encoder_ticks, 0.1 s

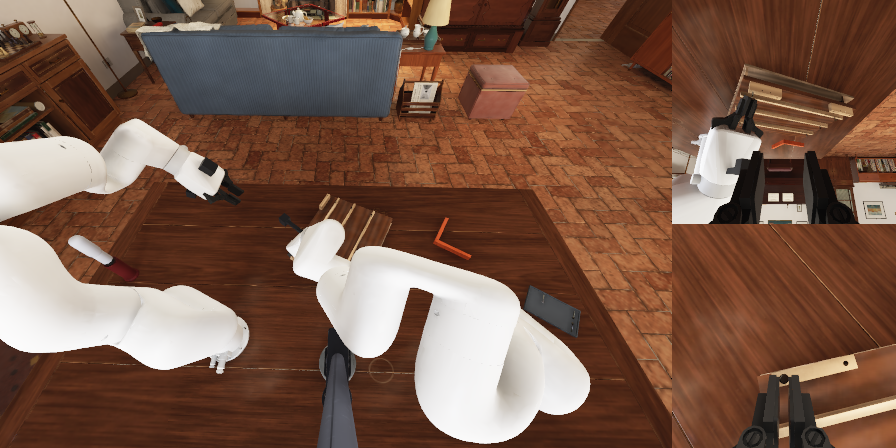R joints 131 43 -65 128 100 20 117, 336 145 91, 36 46 -81, 79 -61 1, 7. L joints 24 -20 -42 134 26 74 65, 414 328 250, 0 -64 -77, 100 0 0, 30. Camera -87 2 799, 59 2 -81, 3 -100 0
3540,2532,1303,3500,3188,2270,3376,7,2319,1822,1570,3573,2345,2895,2784,30

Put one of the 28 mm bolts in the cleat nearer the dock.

3539,2534,1305,3499,3192,2270,3373,7,2319,1822,1570,3573,2345,2895,2784,30
